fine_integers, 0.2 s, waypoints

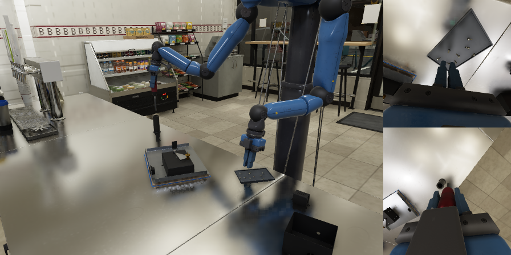R 392 -667 296, 15 -15 -98, -71 -71 0, 37. L 425 97 57, 23 0 -97, -1 100 -1, 10. Base. Camera 1241 693 597, -61 -72 -35, -76 65 -3
39196,-66663,29586,28113,-11677,2951,3670,42536,9719,5749,-170,29084,-58,965,0,0,0

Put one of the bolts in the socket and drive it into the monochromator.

39183,-66620,29716,28104,-11676,2979,42,42686,9454,4614,976,28817,-107,982,3,2,0
